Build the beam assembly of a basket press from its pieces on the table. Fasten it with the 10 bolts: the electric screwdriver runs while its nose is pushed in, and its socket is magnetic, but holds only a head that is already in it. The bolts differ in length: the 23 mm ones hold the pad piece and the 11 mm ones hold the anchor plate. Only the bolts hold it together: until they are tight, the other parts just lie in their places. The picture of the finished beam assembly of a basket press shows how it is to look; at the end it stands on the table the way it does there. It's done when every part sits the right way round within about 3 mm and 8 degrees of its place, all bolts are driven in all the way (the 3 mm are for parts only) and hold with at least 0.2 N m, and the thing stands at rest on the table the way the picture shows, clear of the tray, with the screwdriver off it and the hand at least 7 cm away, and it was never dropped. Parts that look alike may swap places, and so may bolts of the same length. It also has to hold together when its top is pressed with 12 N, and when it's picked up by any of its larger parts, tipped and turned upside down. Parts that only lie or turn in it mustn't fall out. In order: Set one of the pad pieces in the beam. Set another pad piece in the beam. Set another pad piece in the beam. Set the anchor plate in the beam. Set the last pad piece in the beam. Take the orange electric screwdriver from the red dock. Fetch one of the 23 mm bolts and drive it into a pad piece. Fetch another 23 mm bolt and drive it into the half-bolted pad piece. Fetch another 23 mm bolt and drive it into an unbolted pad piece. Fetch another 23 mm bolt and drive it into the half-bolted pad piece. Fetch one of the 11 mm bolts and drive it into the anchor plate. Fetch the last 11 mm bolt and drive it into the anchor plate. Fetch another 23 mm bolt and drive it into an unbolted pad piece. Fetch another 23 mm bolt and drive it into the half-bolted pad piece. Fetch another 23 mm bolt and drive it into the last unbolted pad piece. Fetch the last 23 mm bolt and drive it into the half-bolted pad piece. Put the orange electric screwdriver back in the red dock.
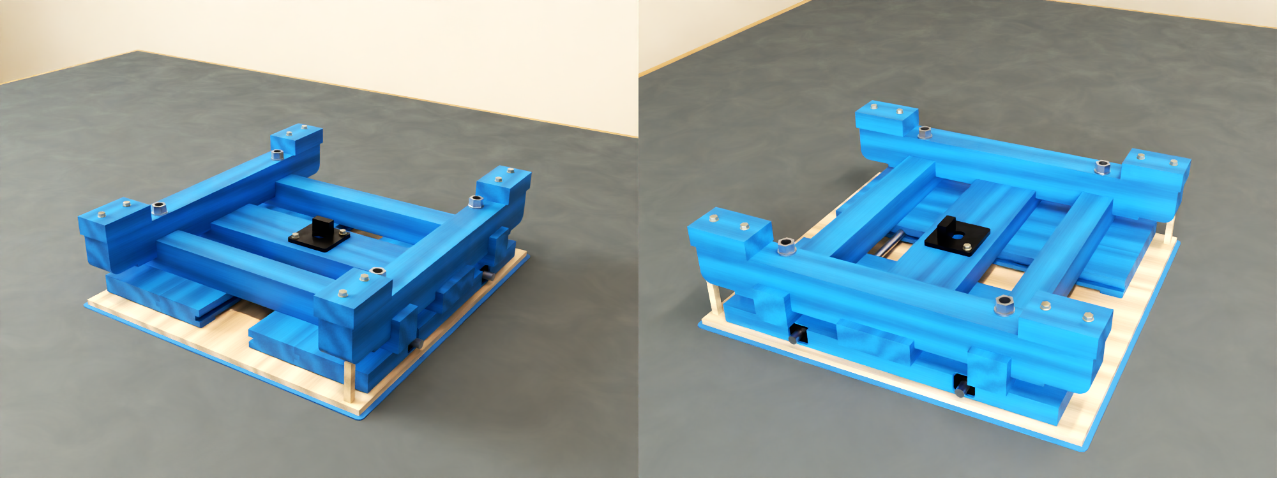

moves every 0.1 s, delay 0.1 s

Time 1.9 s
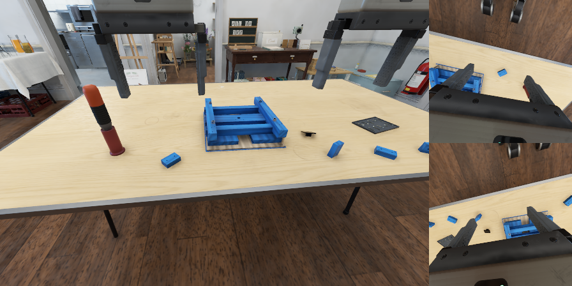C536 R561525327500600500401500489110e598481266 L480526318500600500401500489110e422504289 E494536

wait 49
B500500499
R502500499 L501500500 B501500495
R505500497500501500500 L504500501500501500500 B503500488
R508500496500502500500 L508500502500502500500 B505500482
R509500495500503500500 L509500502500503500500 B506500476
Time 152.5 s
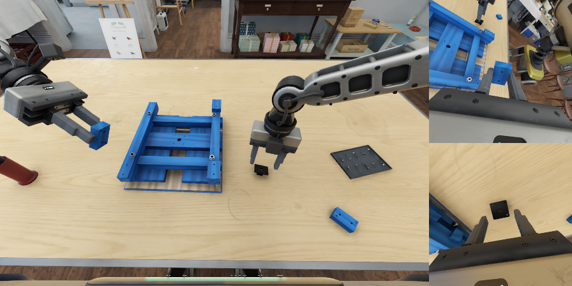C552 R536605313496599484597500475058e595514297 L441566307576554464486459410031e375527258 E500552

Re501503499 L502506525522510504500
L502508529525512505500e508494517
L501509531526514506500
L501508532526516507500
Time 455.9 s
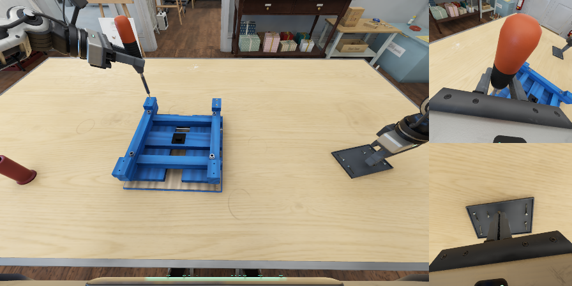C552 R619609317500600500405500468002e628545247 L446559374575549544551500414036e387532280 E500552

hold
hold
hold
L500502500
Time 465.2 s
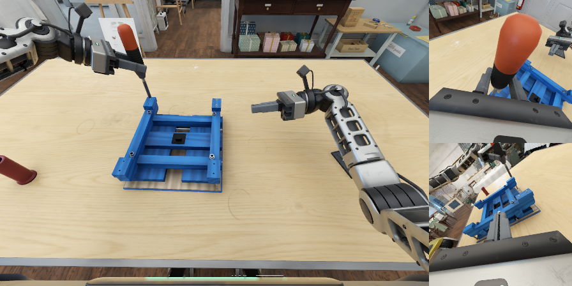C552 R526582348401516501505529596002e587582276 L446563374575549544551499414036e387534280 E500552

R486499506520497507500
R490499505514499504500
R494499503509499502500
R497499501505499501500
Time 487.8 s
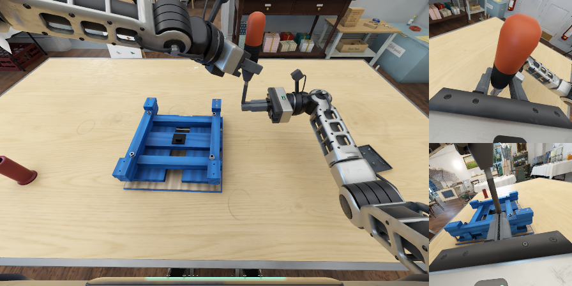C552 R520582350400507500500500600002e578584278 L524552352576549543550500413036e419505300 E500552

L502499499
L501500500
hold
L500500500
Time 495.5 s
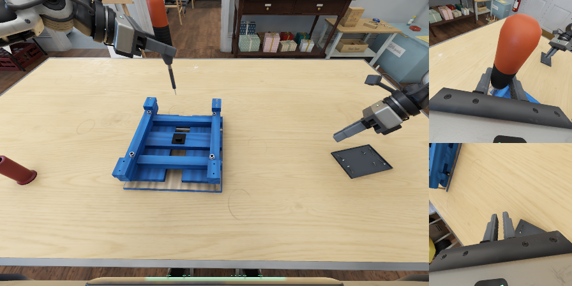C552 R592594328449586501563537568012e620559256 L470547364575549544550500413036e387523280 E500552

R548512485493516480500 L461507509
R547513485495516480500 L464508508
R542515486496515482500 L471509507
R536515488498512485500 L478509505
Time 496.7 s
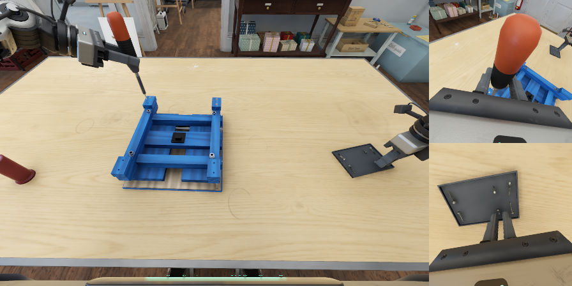C552 R628609314500600499596500529012e628548243 L446556369576549543549500413036e384529276 E500552

hold
hold
hold
hold
hold
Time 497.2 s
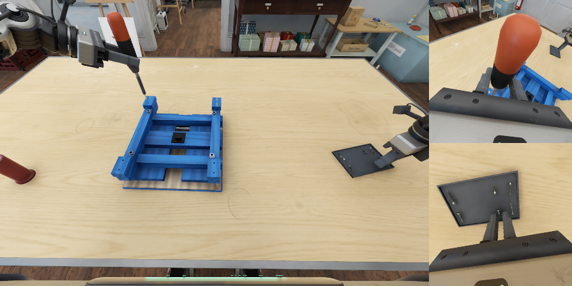C552 R628610314500600499596500529012e628548243 L446556369576549543549500413036e384529276 E500552

hold
hold
hold
hold
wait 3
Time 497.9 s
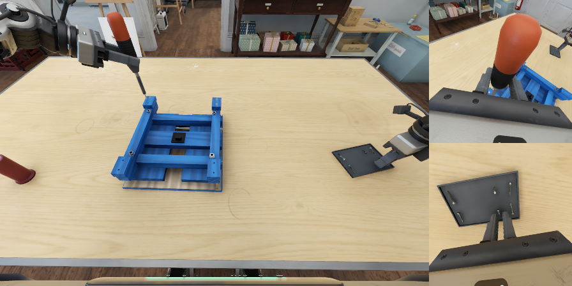C552 R628610314500600499596500529012e628548243 L446556369576549543549500413036e384529276 E500552

hold
hold
hold
hold
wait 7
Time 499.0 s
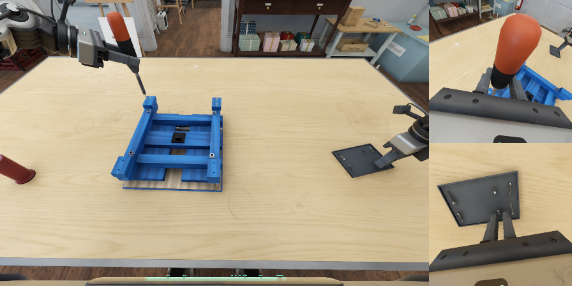C552 R628610314500600499596500529012e628548243 L446556369576549543549500413036e384529276 E500552

hold
hold
hold
hold
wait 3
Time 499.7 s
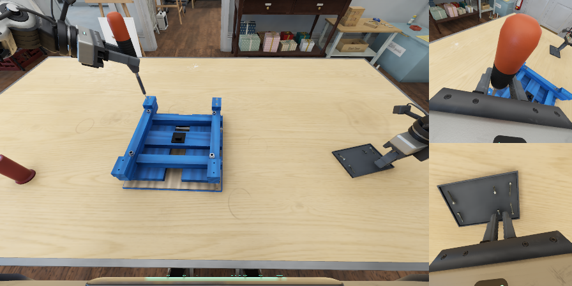C552 R628610314500600499596500529012e628548243 L446556369576549543549500413036e384529276 E500552

hold
hold
hold
hold
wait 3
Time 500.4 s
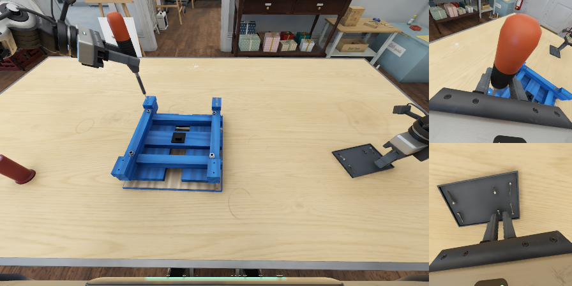C552 R628610314500600499596500529012e628548243 L446556369576549543549500413036e384529276 E500552

hold
hold
hold
hold
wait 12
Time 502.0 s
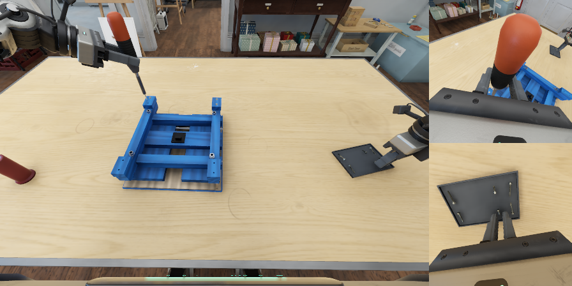C552 R628610314500600499596500529012e628548243 L446556369576549543549500413036e384529276 E500552

hold
hold
hold
hold
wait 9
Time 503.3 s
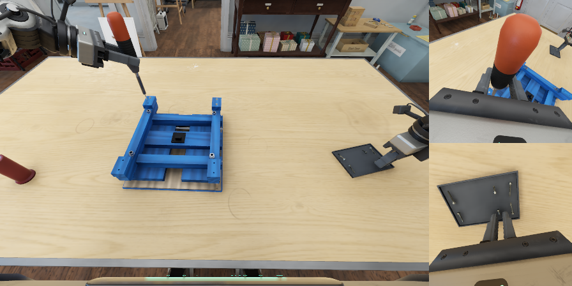C552 R628610314500600500596500529012e628548243 L446556369576549543549500413036e384529276 E500552

hold
hold
hold
hold
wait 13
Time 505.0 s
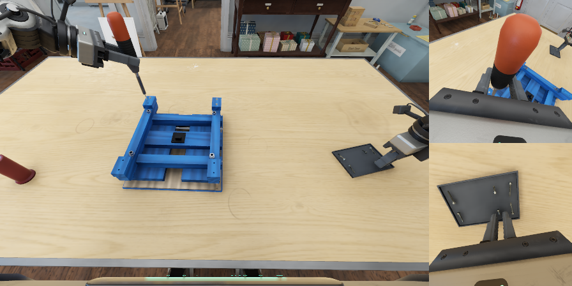C552 R628610314500600499596500529012e628548243 L446556369576549543549500413036e384529276 E500552

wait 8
R500500500500501500500 L500499499
R500502499500502500500 L501500496500500499500
R499504498500503500500 L502501494
R499505499500503500500 L502501494
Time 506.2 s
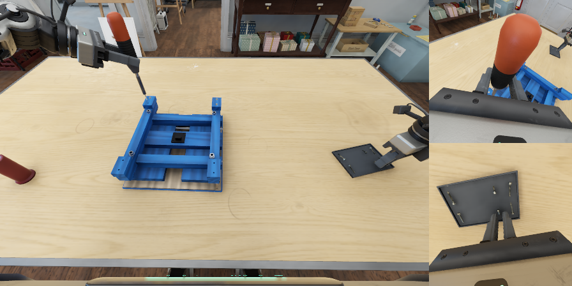C552 R628610314500600499596500528012e628548243 L447556368576549543549500413036e384530275 E500552

R500506500 L501501496
R500505500500501500500 L500501498
R500503499 L500502500
L500502500
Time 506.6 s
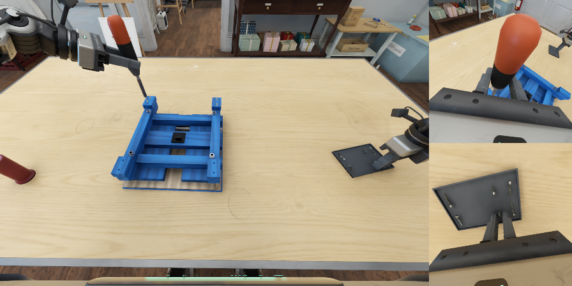C552 R628612314500600499597500525012e627549243 L447557367576549543549499413036e383530274 E500552

L501502500
L500502499
L500503499
hold
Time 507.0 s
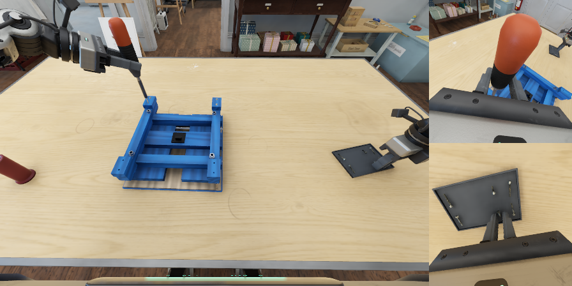C552 R628612314500600500597500525012e627549243 L447558367576548543549500413036e383530274 E500552

R500501500500500500500
hold
hold
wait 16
R500501500500500500496
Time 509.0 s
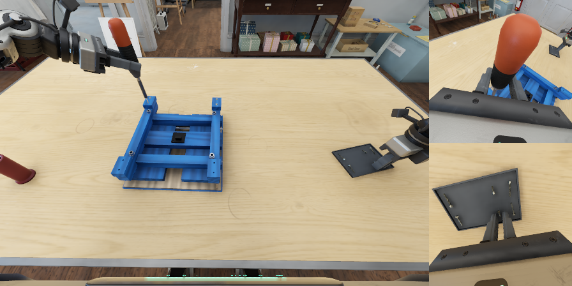C552 R628612314500600500597500525012e627549243 L447558367576548543549500413036e383531274 E500552

L500501500
L500499500
L500498500
L500498500
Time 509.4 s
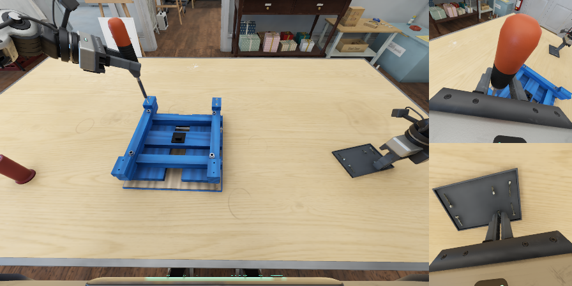C552 R628612314500600500597500525005e628549242 L447558367576548543549500413036e383530274 E500552

R500501501
hold
R499500503 L500500500
R499500504 L500501500
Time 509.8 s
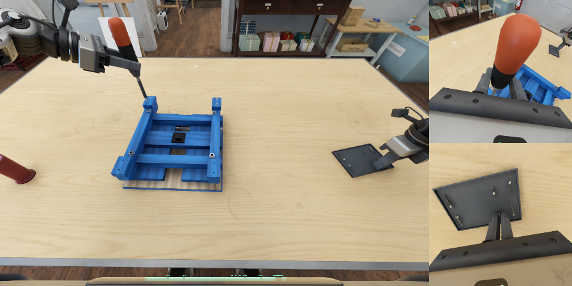C552 R628612314500600500597500525006e628549243 L447558367576549543549499413036e383530274 E500552

L500502500
hold
L500503501
R500500500500500500495
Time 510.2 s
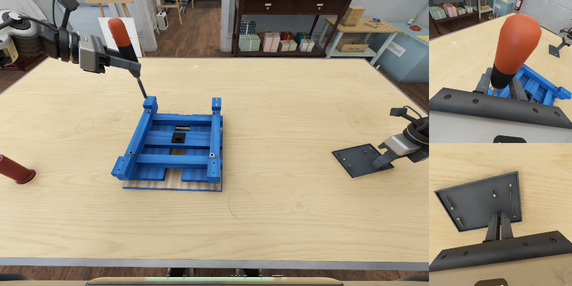C552 R627612315500600500597500525006e627550243 L447558367576548543549500413036e383531274 E500552

L500502500
hold
hold
R500499500
R500496501
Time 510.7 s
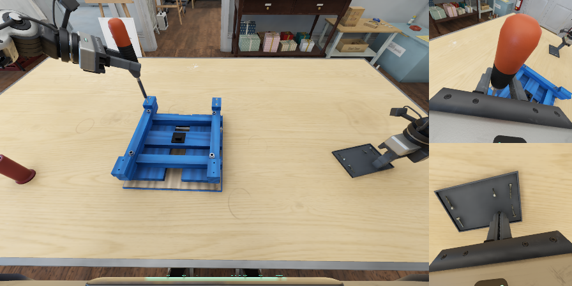C552 R627612315500600500597500525002e627550243 L447558367576548543549499413036e383531274 E500552

R499493501
R499491500
R499491500
R500494500
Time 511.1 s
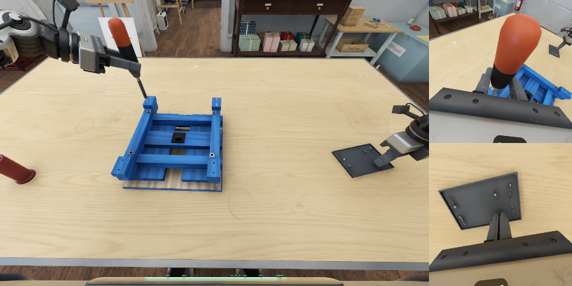C552 R627610315500600500597500525002e627549243 L447558367576548543549499413036e383531274 E500552

R500498500
hold
hold
hold
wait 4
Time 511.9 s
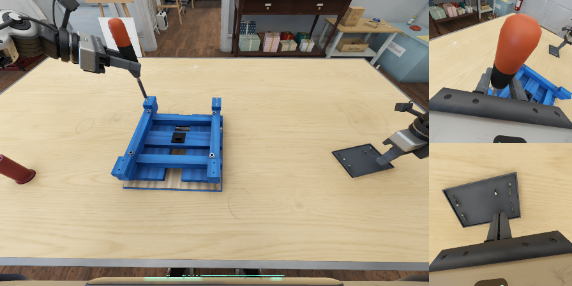C552 R627608315500600500597500525002e628548243 L447558367576548543549499413036e383531274 E500552

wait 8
L500500500
L500498500
L500496502
L499493503
L499493503
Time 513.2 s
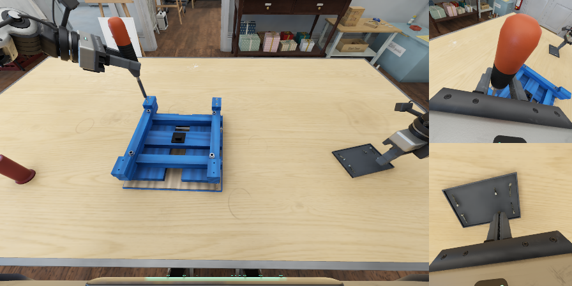C552 R627608315500600500597500525002e628548243 L447558367576549543549499413036e383530274 E500552

L499495503
hold
hold
hold
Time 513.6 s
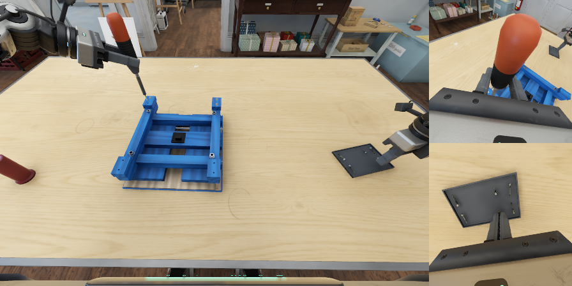C552 R627608315500600500597500525002e628548243 L447556368576549543549499413036e384530275 E500552

hold
hold
hold
hold
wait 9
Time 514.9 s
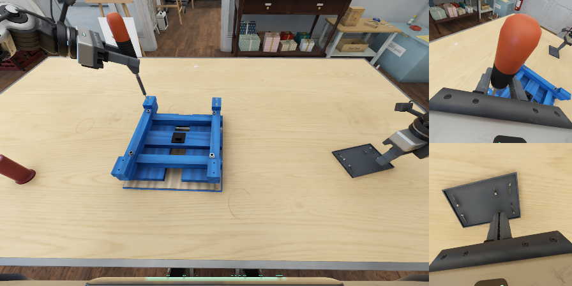C552 R627608315500600500597500525002e628548243 L447556368576549543549499413036e384530275 E500552

hold
hold
hold
hold
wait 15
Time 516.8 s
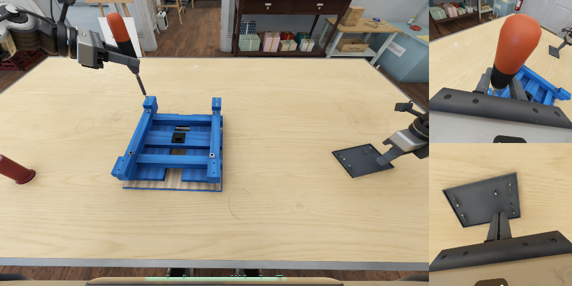C552 R627608315500600500597500525002e628548243 L447556368576549543549499413036e384530275 E500552

hold
hold
hold
hold
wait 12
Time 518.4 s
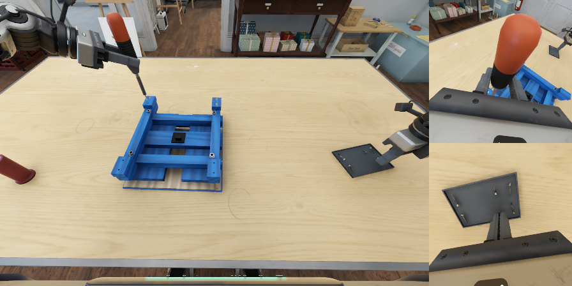C552 R627608315500600500597500525002e628548243 L447556368576549543549499413036e384530275 E500552

hold
hold
hold
hold
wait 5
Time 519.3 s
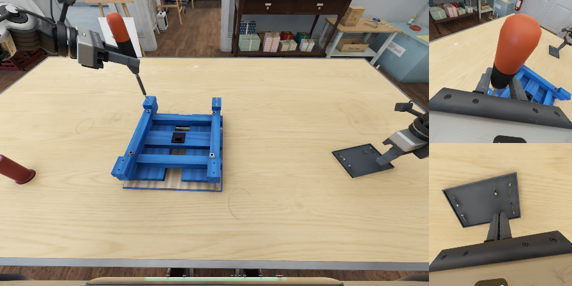C552 R627608315500600500597500525002e628548243 L447556368576549543549499413036e384530275 E500552

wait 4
L500499498
L500500496
L500501496
L500502497
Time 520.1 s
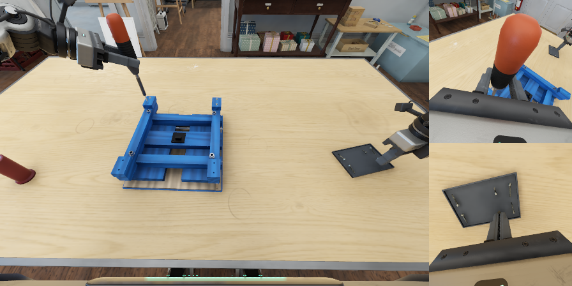C552 R627608315500600500597500525002e628548243 L447557367576549543549499413036e383530275 E500552

L500502499
L500502500
L500501500
L500501500
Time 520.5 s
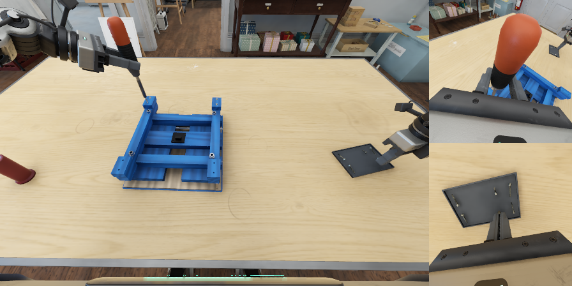C552 R627608315500600500597500525002e628548243 L447558367576549543549499413036e383530274 E500552

L500502500
L500502499
L500503499
hold
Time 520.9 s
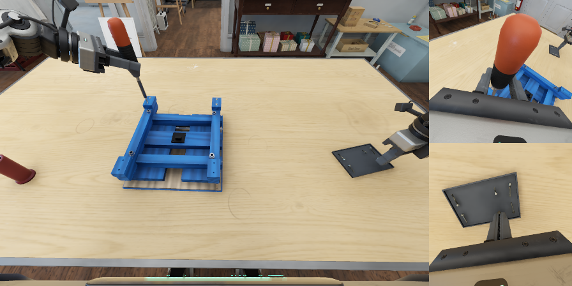C552 R627608315500600500597500525002e628548243 L447558367576548543549500413036e383531274 E500552

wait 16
L500501500
L501500500
L501499500
L500498500
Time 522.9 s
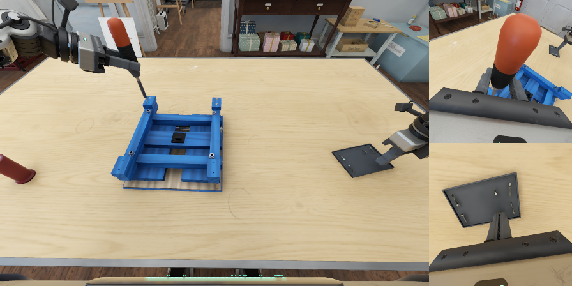C552 R627608315500600500597500525002e628548243 L447558367576548543549500413036e383531274 E500552

hold
hold
L500499500
L500501500
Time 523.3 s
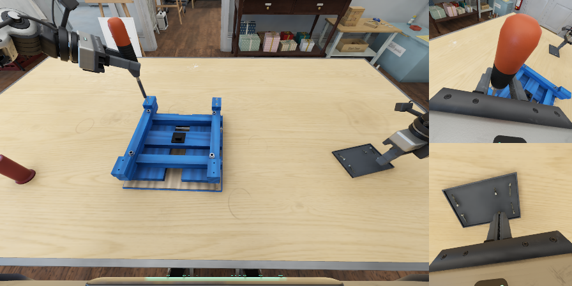C552 R627608315500600500597500525002e628548243 L447558367576549543549499413036e383531274 E500552

hold
L500502500
hold
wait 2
L500502500
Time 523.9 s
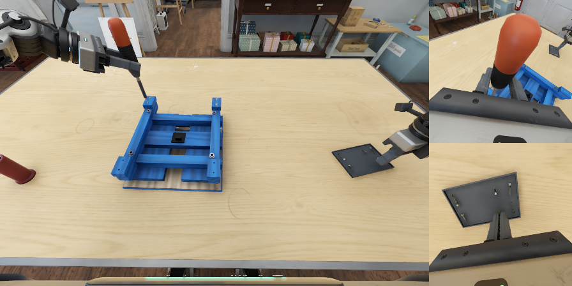C552 R627608315500600500597500525002e628548243 L447558367576548543549499413036e383531274 E500552

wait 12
L500501500
L500498500
L499496501
L498494504
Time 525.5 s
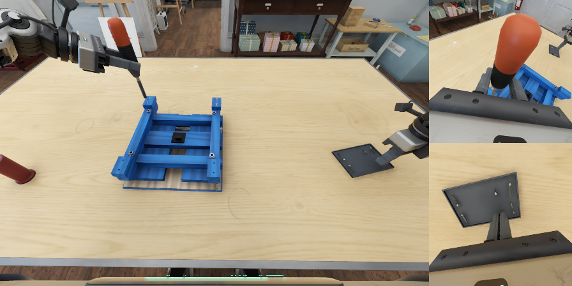C552 R627608315500600500597500525002e628548243 L447558367576549543549499413036e383531274 E500552

L498492505
L498493505
hold
L500497501
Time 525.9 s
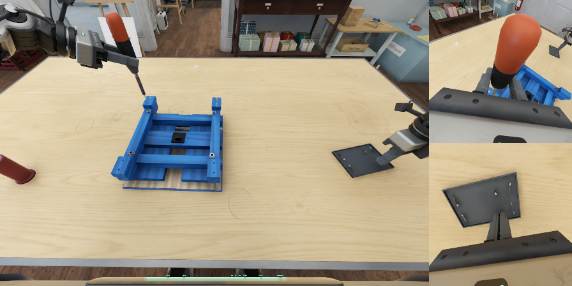C552 R627608315500600500597500525002e628548243 L446556369576549543549499413036e384530276 E500552

L500498500
hold
hold
hold
hold
